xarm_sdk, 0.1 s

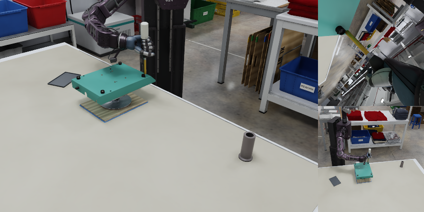R 535 -213 254, 84 54 -9, -54 83 -10, 0, tips 29 54 86, 17 32 57, 5 30 57, -8 27 53, -19 26 51. Base. Camera 1664 -490 705, -83 22 -51, 25 97 1
arm.set_servo_cartesian([534.7, -212.5, 254.4, -132.3, 82.4, -99.5])
arm.set_gripper_position(0)
arm.move_thumb(29.2, 54.0, 86.0)
arm.move_index(16.9, 31.8, 56.5)
arm.move_middle(4.7, 30.3, 56.6)
arm.move_ring(-7.5, 26.9, 52.8)
arm.move_little(-18.5, 26.1, 50.6)
base.move(0.0, 0.0, 0.0)

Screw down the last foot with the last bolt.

arm.set_servo_cartesian([537.3, -213.7, 251.6, -122.5, 81.4, -89.3])
arm.move_thumb(28.8, 56.2, 85.3)
arm.move_index(16.8, 37.7, 45.8)
arm.move_middle(4.3, 39.9, 50.4)
arm.move_ring(-9.1, 38.0, 45.1)
arm.move_little(-18.7, 34.2, 39.8)
base.move(-0.1, -0.1, 0.0)
